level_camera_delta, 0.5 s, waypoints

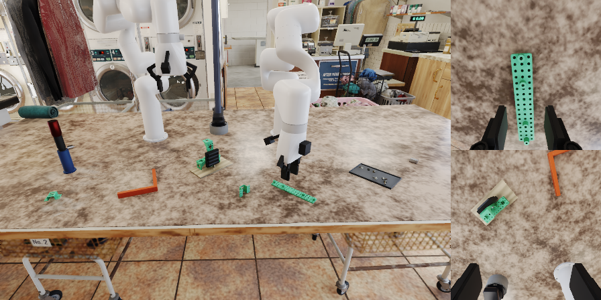R -187 201 904, 0 100 0, -100 0 0, 89. L 203 448 727, 0 100 1, 73 -1 68, 41. Camera 525, -1 45 89, 100 3 0

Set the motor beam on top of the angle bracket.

L508539488499494500500
